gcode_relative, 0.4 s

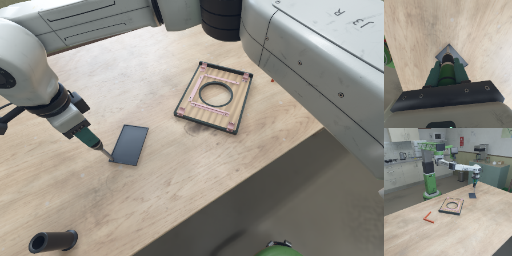R 810 280 174, -1 1 -100, 96 30 0, 31. Base. Head -31 59. Camera 500 160 552, 44 -27 -86, -52 -85 0

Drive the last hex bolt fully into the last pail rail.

G91 G1 X4.5 Y-14.4 Z11.3 A0.0 B0.0 C0.0 S0.1
